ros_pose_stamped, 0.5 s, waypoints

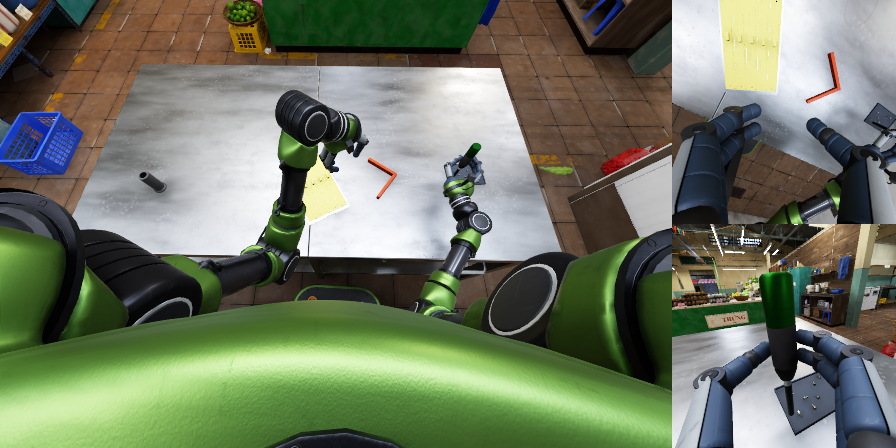R 598 -407 914, 94 -33 3, -34 -94 4, 23, tips 0 -21 144, 12 19 145, -12 20 145. L 481 1 1050, 17 -7 -98, 50 -86 15, 50, tips 0 34 145, 12 -33 147, -12 -33 147. Base. Camera 89 2 1577, 36 2 -93, 6 -100 0
right_pose: {position: {x: 0.5980, y: -0.4072, z: 0.9138}, orientation: {x: 0.687, y: -0.106, z: 0.706, w: 0.135}}
right_gripper: {position: 0.0233}
right_thumb: {thumb_x: 0.0000, thumb_y: -0.0209, thumb_z: 0.1438}
right_index: {index_x: 0.0115, index_y: 0.0195, index_z: 0.1451}
right_middle: {middle_x: -0.0115, middle_y: 0.0196, middle_z: 0.1453}
left_pose: {position: {x: 0.4807, y: 0.0015, z: 1.0498}, orientation: {x: 0.960, y: 0.262, z: 0.074, w: 0.059}}
left_gripper: {position: 0.0496}
left_thumb: {thumb_x: 0.0000, thumb_y: 0.0339, thumb_z: 0.1452}
left_index: {index_x: 0.0115, index_y: -0.0329, index_z: 0.1466}
left_middle: {middle_x: -0.0115, middle_y: -0.0326, middle_z: 0.1465}
base: {forward: 0.0000, left: 0.0000, turn_left: 0.000}

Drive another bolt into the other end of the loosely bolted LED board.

right_pose: {position: {x: 0.6139, y: -0.4634, z: 0.8943}, orientation: {x: 0.685, y: -0.180, z: 0.683, w: 0.179}}
right_gripper: {position: 0.0086}
right_thumb: {thumb_x: 0.0000, thumb_y: -0.0036, thumb_z: 0.1375}
right_index: {index_x: 0.0115, index_y: 0.0047, index_z: 0.1395}
right_middle: {middle_x: -0.0115, middle_y: 0.0060, middle_z: 0.1406}
left_pose: {position: {x: 0.4805, y: 0.0014, z: 1.0499}, orientation: {x: 0.960, y: 0.262, z: 0.074, w: 0.059}}
left_thumb: {thumb_x: 0.0000, thumb_y: 0.0341, thumb_z: 0.1454}
left_index: {index_x: 0.0115, index_y: -0.0331, index_z: 0.1466}
left_middle: {middle_x: -0.0115, middle_y: -0.0319, middle_z: 0.1463}
base: {forward: 0.0001, left: 0.0000, turn_left: 0.001}
